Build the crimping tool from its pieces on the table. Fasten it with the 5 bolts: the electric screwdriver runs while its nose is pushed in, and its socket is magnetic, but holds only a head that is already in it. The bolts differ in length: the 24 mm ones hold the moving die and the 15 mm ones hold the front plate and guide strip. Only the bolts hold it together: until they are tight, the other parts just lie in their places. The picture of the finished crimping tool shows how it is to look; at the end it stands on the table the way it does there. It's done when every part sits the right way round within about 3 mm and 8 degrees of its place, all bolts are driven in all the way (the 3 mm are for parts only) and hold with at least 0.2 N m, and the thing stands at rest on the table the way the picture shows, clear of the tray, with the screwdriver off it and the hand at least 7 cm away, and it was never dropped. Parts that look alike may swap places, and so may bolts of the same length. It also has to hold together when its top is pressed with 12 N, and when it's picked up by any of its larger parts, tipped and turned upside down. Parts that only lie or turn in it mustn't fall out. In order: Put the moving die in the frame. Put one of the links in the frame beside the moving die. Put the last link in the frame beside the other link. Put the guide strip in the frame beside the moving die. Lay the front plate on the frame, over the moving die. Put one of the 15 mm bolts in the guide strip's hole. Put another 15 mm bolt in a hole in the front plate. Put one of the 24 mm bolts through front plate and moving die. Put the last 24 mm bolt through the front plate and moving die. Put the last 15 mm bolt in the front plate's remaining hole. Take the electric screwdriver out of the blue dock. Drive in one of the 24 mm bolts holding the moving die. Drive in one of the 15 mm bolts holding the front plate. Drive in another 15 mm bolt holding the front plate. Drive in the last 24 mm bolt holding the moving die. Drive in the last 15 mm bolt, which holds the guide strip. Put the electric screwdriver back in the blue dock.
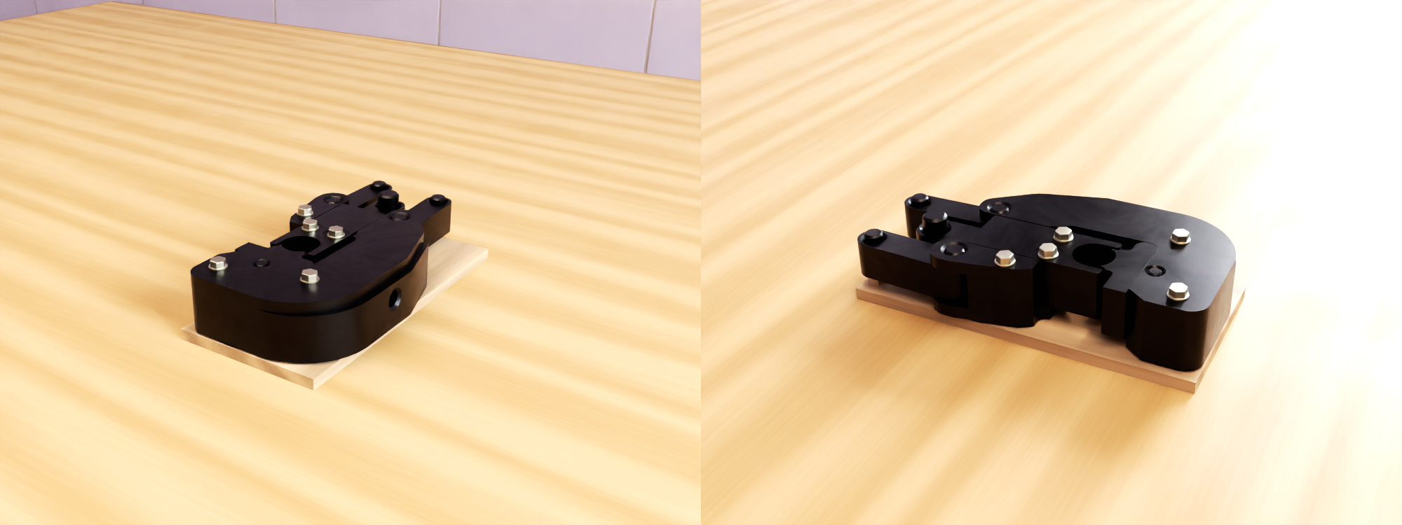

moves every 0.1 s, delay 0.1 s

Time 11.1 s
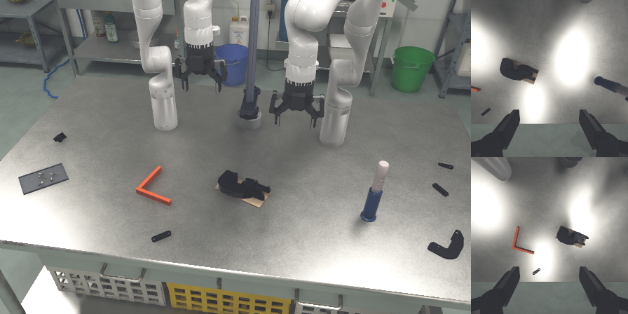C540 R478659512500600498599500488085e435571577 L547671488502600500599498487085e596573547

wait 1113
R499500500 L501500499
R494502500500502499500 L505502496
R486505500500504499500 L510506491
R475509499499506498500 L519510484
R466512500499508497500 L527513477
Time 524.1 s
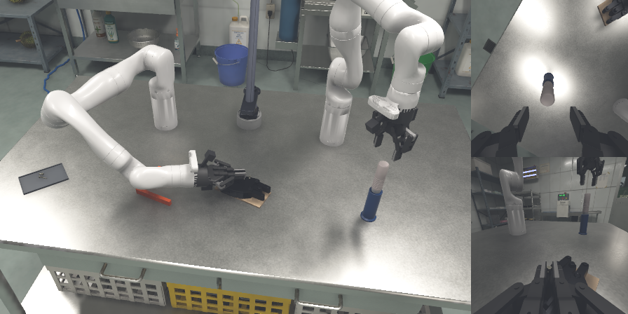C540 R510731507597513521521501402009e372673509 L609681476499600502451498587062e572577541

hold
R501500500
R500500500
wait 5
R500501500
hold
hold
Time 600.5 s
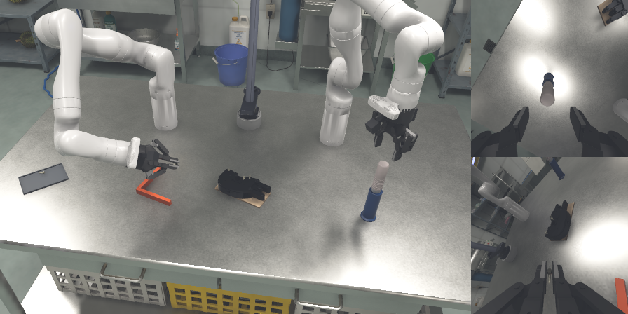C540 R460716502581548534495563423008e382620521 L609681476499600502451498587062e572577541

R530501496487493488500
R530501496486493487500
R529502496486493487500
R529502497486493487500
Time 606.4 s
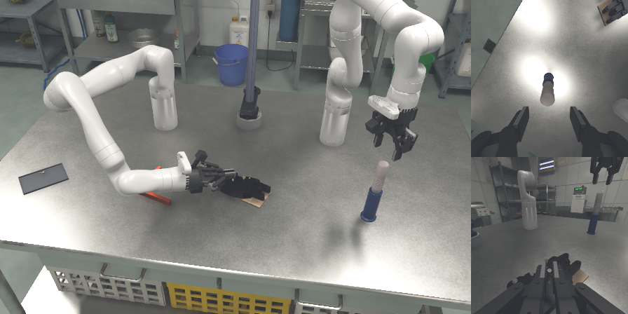C540 R503726501590521537538499408008e384656504 L609681476499600502451498587062e572577541

R512503505
R507502502
hold
hold
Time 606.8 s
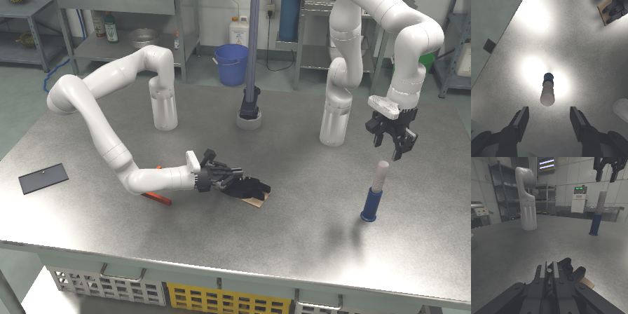C540 R508727503590521537538499408008e386657503 L609681476499600502450498587062e572577541

hold
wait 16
R500502500
R500504500
R500505500
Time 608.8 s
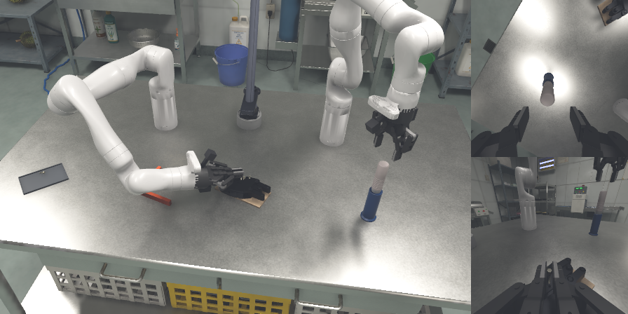C540 R508727503590521537538499408008e386658503 L609681476499600502450498587062e572577541

R500505500
R500504500
R500504500
hold
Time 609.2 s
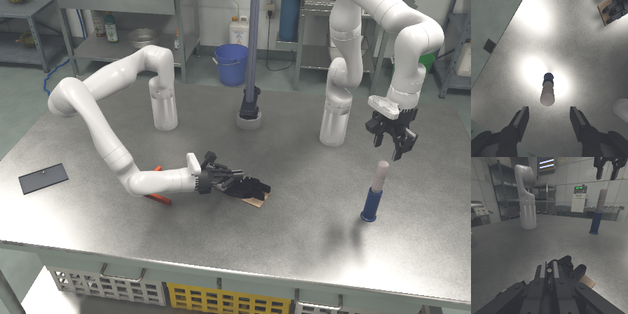C540 R508729503590521537538499408008e386659502 L609681476499600502450498587062e572577541

R499502499
R500501500
hold
hold
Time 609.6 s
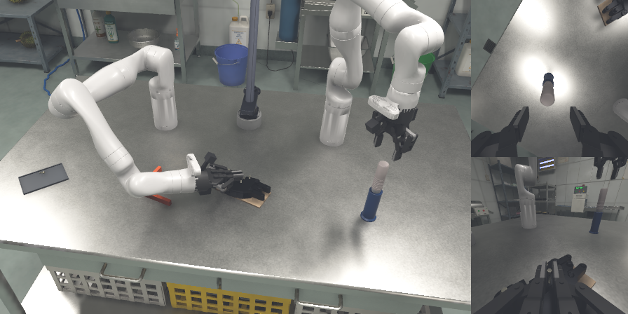C540 R508730503590521537538499408008e386660502 L609681476499600502450498587062e572577541

R500500500
R500501500
hold
hold
hold
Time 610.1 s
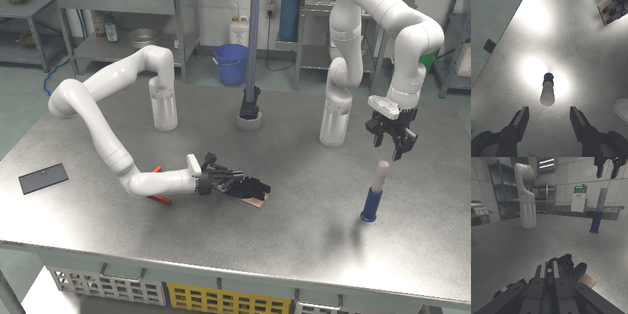C540 R508730503590521537538499408008e386660502 L609681476499600502450498587062e572577541

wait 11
R500502500
R500503500
R500505500
R500505500
R500505500
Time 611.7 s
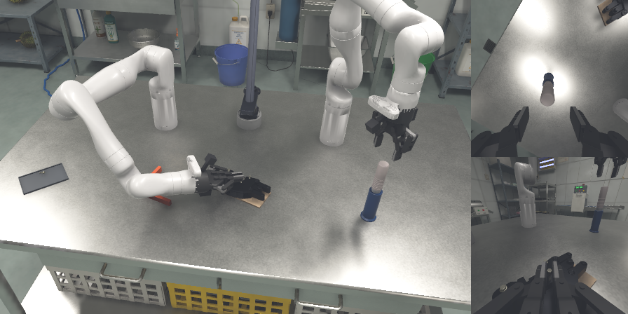C540 R508732503590521537538499408008e386662502 L609681476499600502450498587062e572577541

R500504500
R500502500500500500514
R500501500500500500506
hold
